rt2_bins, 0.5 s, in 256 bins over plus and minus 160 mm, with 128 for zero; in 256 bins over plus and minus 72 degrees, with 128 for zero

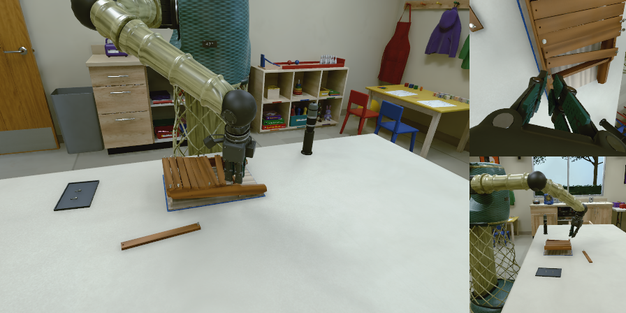R 750 67 103, -32 1 -95, -89 33 30, 14. Base. Camera 1463 4 517, -89 8 -45, 8 100 2

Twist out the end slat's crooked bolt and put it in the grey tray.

0 132 126 126 151 128 188 223 128 128 128
